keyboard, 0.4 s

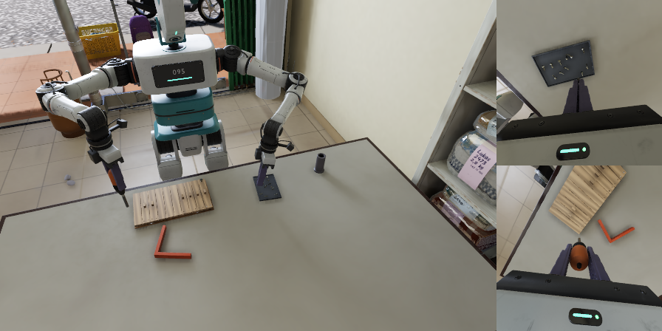R -454 752 769, 0 100 1, 72 0 -69, 38. L 34 940 957, -18 98 -10, 10 -9 -99, 2. Base. Camera 1761, -1 66 75, 100 2 0

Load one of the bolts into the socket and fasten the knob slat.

R> d38 f2 w20 q41 x10 L> a43 r5 w2 k17 e32 j6 x2
